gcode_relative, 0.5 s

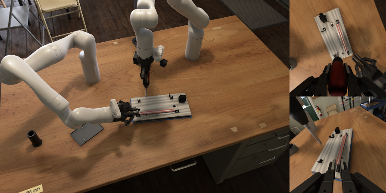R 439 -181 95, -22 85 -49, 95 7 -30, 11. L 371 -92 253, 2 3 -100, 85 -52 0, 32. Camera 1155 -357 1109, -60 20 -77, 31 95 0

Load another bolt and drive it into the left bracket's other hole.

T1 G91 G1 X-4.2 Y-53.2 Z1.6 A-15.0 B8.9 C-11.1 S11.0
T2 G91 G1 X-31.5 Y-23.2 Z-31.6 A0.1 B-0.2 C-19.6 S0.0
